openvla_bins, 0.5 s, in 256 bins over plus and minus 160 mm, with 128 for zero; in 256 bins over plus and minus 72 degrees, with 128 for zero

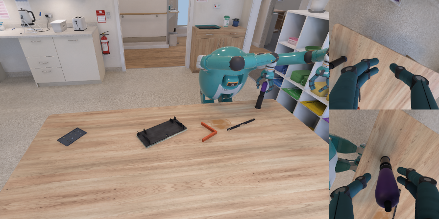R 730 -155 1446, 0 83 56, 61 44 -66, 58, tips 0 -38 146, 12 37 147, -12 37 147. L 962 -132 1229, 0 84 55, 52 47 -71, 24, tips 0 21 145, 12 -20 147, -12 -20 147. Base. Camera 1586, 0 -84 -55

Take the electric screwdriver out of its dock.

128 131 130 128 128 128 112 128 130 128 128 127 128 128 127 128 128 128 128 128 128 128 49 128 128 128 128 128 128 128 128 128 128 128 128
